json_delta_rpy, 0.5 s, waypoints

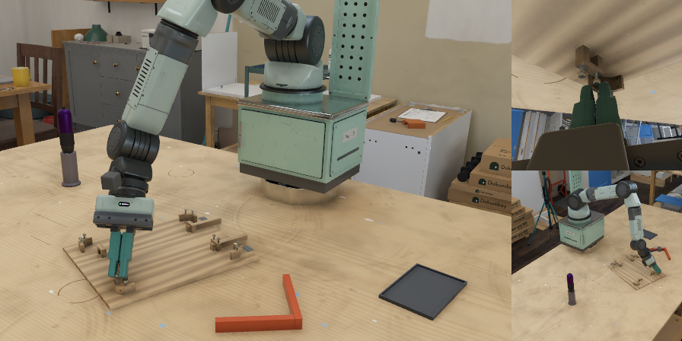R 593 -2 42, 50 32 -81, -63 77 -8, 6. Camera 1094 614 485, -78 -53 -33, -57 82 2

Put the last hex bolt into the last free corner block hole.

{"arm": {"position": {"x": 1.2, "y": -0.5, "z": -0.8}, "rotation": {"roll": -0.2, "pitch": 0.5, "yaw": 0.4}, "grip": 0.23}}
